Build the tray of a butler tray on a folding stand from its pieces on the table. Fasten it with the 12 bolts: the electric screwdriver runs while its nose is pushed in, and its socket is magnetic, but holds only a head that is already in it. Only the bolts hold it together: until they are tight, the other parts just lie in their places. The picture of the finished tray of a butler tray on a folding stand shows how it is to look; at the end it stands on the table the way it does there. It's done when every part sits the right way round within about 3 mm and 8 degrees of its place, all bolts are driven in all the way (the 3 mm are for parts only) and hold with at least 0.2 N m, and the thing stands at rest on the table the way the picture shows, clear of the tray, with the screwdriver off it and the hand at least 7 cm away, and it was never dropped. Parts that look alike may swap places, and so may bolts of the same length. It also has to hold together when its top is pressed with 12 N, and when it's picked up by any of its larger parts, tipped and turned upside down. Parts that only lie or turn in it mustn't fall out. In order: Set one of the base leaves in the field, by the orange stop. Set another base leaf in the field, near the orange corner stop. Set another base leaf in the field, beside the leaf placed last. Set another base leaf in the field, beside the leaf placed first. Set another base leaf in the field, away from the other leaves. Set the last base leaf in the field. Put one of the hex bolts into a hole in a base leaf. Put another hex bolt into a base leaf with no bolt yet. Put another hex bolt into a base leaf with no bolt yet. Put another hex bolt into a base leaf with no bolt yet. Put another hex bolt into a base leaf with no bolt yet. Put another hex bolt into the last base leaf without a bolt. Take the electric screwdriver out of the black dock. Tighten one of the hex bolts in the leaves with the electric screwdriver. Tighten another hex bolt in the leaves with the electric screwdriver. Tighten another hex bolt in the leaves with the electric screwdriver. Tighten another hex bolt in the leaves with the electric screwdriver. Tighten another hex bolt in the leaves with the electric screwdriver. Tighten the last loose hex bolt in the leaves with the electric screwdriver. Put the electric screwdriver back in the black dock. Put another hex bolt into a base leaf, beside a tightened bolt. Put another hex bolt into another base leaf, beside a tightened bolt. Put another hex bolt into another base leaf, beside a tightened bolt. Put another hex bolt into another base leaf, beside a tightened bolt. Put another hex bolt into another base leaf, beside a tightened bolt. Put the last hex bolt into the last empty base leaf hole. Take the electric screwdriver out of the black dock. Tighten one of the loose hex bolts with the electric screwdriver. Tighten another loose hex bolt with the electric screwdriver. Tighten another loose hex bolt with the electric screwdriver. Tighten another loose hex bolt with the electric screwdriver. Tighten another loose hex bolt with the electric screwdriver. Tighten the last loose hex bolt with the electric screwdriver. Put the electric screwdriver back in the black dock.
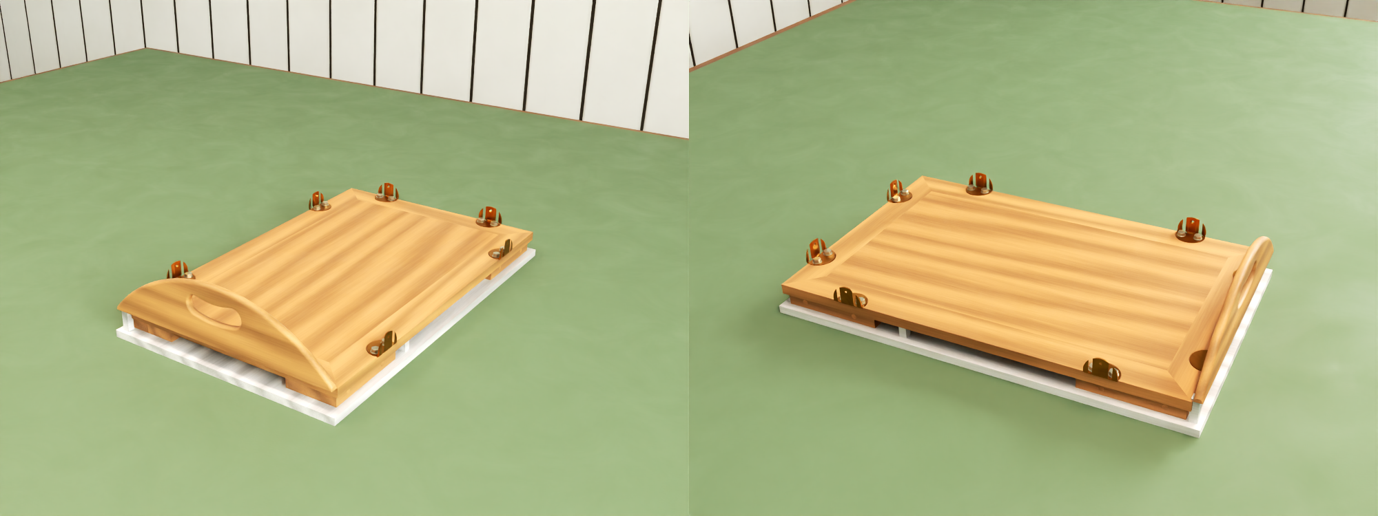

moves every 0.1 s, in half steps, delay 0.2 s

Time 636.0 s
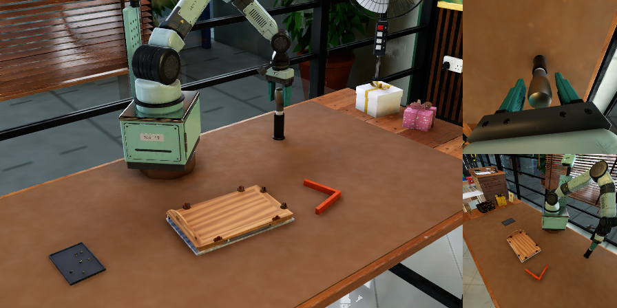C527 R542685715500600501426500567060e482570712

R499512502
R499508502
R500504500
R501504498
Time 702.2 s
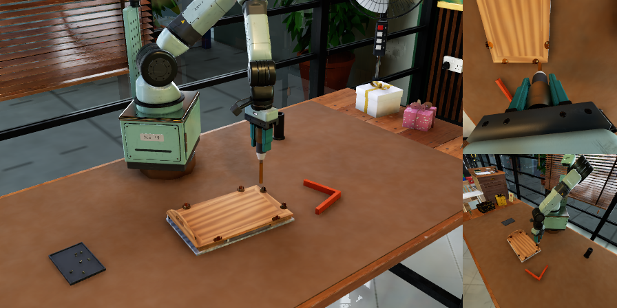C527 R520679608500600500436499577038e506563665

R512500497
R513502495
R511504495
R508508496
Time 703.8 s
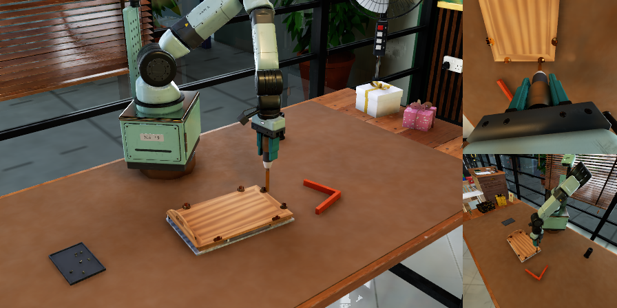C527 R524685605500600500436499577038e511569662

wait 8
R501498498
hold
R500498497
hold
hold
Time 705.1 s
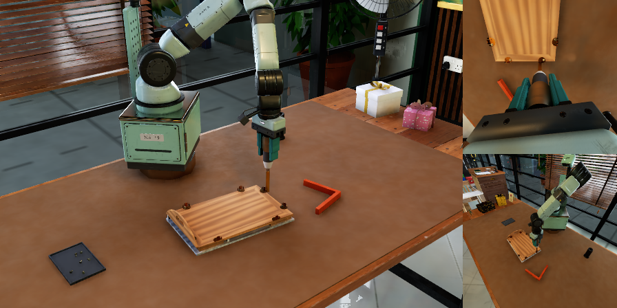C527 R524685605500600500436499577038e511569662

hold
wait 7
R498500499
hold
R498500499
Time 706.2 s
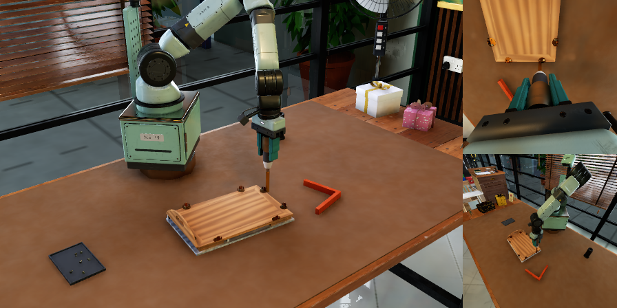C527 R524685604500600500436499577038e511569662

hold
hold
R498498499
hold
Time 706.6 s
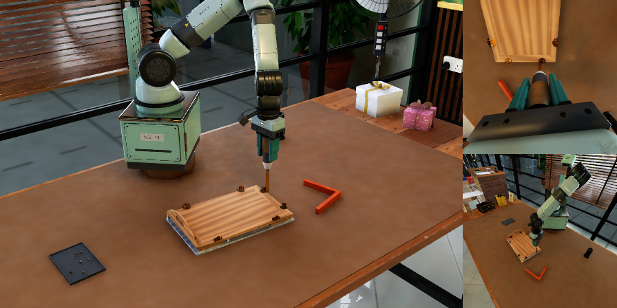C527 R524685604500600500436499577038e511569661

hold
hold
hold
hold
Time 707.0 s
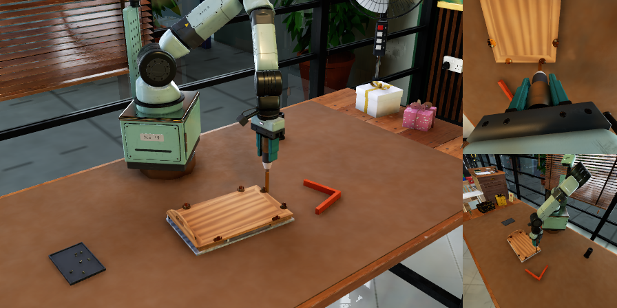C527 R524685604500600500436500577038e511569661

hold
hold
hold
hold
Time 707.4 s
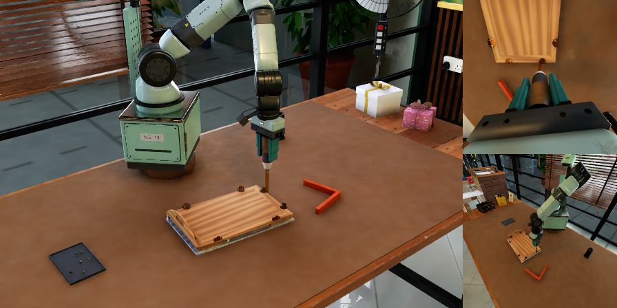C527 R524685604500600500436500577038e511569661

R502498501
R505498503
R507494505
R504490505
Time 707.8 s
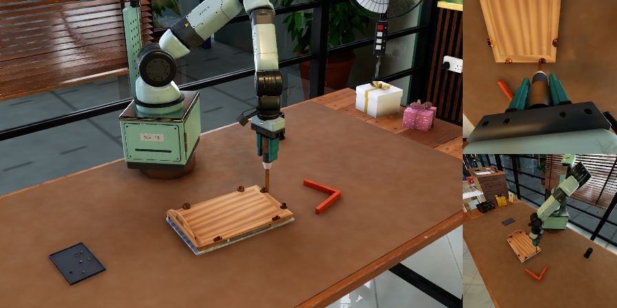C527 R524685604500600500436499577038e511569661

R501486506
R501484506
R499486504
R499486504
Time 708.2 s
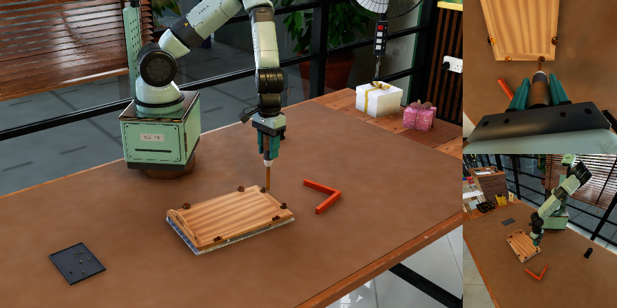C527 R525682606500600500436500577038e510568663

R498488503
R495486504
R492488504
R492490504
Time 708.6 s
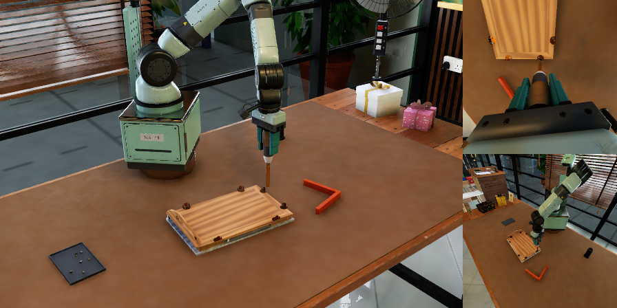C527 R524680606500600500436500577038e508566665

R489494505
R488494503
R488496503
R488496503
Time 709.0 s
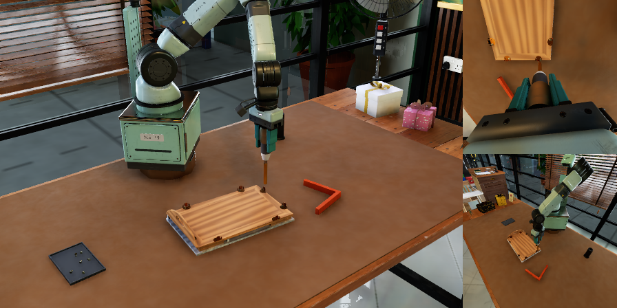C527 R522679607500600500436499576038e507565665

R488498503
R488500503
R488504503
R489506502
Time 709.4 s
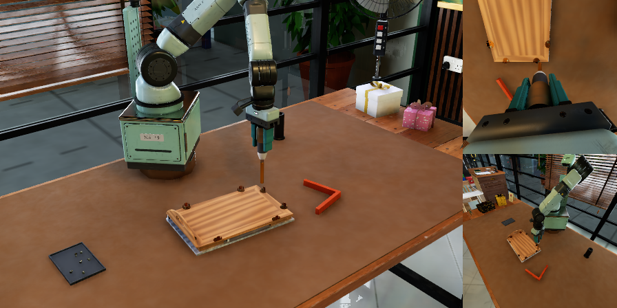C527 R520679608500600500436500577038e506563665

R493508500
R497508500
R500508500
R500506500
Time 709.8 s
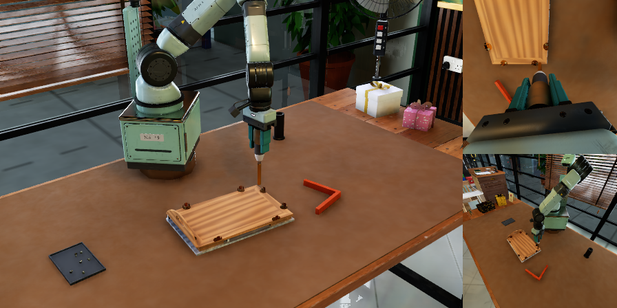C527 R518680608500600500436500577038e506563664

R500504500
hold
R498500499
R498500499
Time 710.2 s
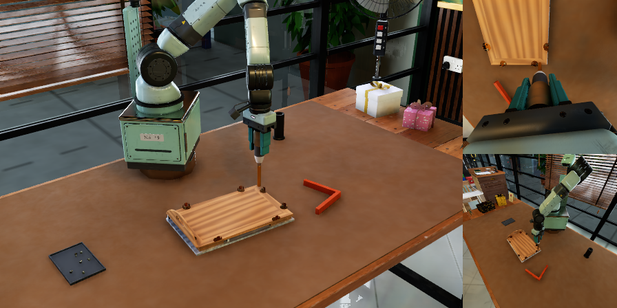C527 R518682608499600500436499577038e507564664

hold
hold
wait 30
R500494500
R502488501
